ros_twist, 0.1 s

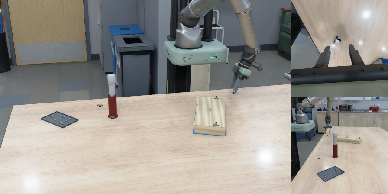R 308 176 34, 0 -38 -93, 100 -1 0, 44. Base. Camera 2039 -635 771, -90 18 -39, 19 98 0

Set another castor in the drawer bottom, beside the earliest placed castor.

twist: {linear: {x: -0.004, y: 0.001, z: 0.013}, angular: {x: -0.20, y: 0.06, z: -0.59}}
gripper: {position: 0.044}
cmd_vel: {linear: {x: 0.000, y: 0.000}, angular: {z: 0.00}}
